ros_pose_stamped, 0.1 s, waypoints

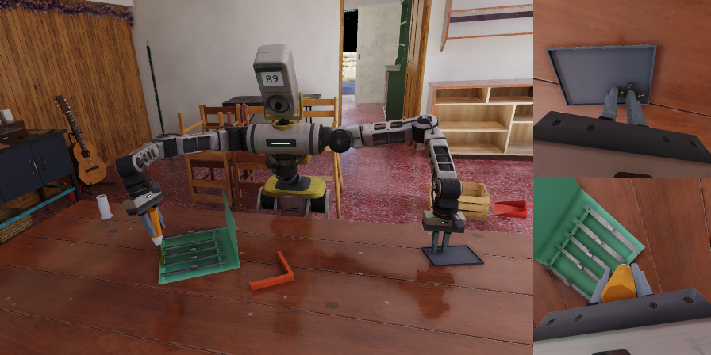R 569 -294 909, 4 26 -96, 99 -11 1, 33. L 324 555 775, 0 0 -100, 1 -100 0, 16. Base. Camera 1347 304 1417, -89 -27 -37, -26 96 -6
right_pose: {position: {x: 0.5689, y: -0.2944, z: 0.9089}, orientation: {x: -0.737, y: -0.663, z: -0.103, w: 0.085}}
right_gripper: {position: 0.0325}
left_pose: {position: {x: 0.3244, y: 0.5546, z: 0.7751}, orientation: {x: 1.000, y: 0.006, z: -0.002, w: 0.001}}
left_gripper: {position: 0.0157}
base: {forward: 0.0000, left: 0.0000, turn_left: 0.000}

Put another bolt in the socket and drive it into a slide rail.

right_pose: {position: {x: 0.5689, y: -0.2943, z: 0.9099}, orientation: {x: -0.737, y: -0.662, z: -0.101, w: 0.086}}
right_gripper: {position: 0.0226}
left_pose: {position: {x: 0.3244, y: 0.5546, z: 0.7750}, orientation: {x: 1.000, y: -0.001, z: 0.000, w: 0.001}}
base: {forward: -0.0004, left: 0.0000, turn_left: 0.000}
